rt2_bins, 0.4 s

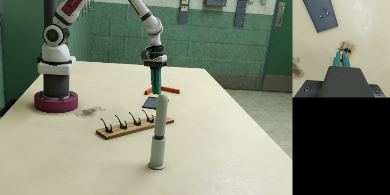R 392 -75 868, 12 -5 -99, 79 -60 13, 6. Camera 238 -1351 1252, 9 95 -31, 99 -7 8

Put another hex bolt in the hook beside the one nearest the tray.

0 109 87 117 174 107 97 254
